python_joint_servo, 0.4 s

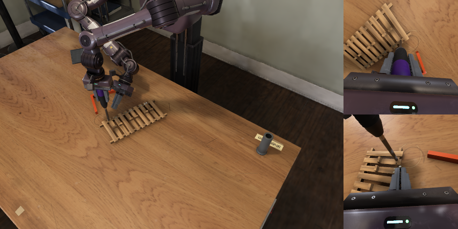R joints 65 25 -122 103 12 -69 -61, 478 -13 55, 78 10 -62, -4 -98 -21, 2. L joints 104 1 -124 72 -62 23 13, 541 5 169, 0 0 -100, 51 -86 0, 31. Torso joints 762. Base. Camera 994 727 964, -53 -40 -75, -61 79 1
right.servo_j([1.136, 0.443, -2.129, 1.803, 0.201, -1.208, -1.072])
right.gripper.move(0.002)
left.servo_j([1.812, 0.023, -2.156, 1.257, -1.080, 0.396, 0.226])
left.gripper.move(0.031)
torso.move(0.762)
base.move(0.000, 0.000, 0.000)

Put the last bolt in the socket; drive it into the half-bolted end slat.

right.servo_j([1.146, 0.258, -2.126, 1.569, 0.083, -1.153, -1.181])
right.gripper.move(0.000)
left.servo_j([1.808, 0.025, -2.158, 1.258, -1.076, 0.390, 0.228])
left.gripper.move(0.000)
